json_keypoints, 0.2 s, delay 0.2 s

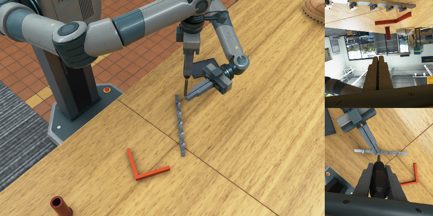R 660 37 311, 0 0 -100, 62 -79 0, 28. L 665 55 147, -25 -96 -12, 97 -25 0, 2. Base. Camera 1058 -569 1020, -39 47 -79, 76 65 0
{"right": {"points": [660.2, 36.7, 431.4, 645.2, 55.6, 311.4, 675.0, 17.7, 311.4]}, "left": {"points": [695.3, 170.1, 161.1, 675.4, 52.2, 146.5, 654.5, 57.7, 146.5]}, "base": [0.0, 0.0, 0.000]}

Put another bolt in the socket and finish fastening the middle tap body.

{"right": {"points": [660.0, 36.6, 432.3, 647.8, 52.1, 312.3, 672.2, 21.1, 312.3]}, "left": {"points": [694.1, 163.9, 165.9, 673.3, 46.2, 151.2, 654.0, 51.3, 151.3]}}
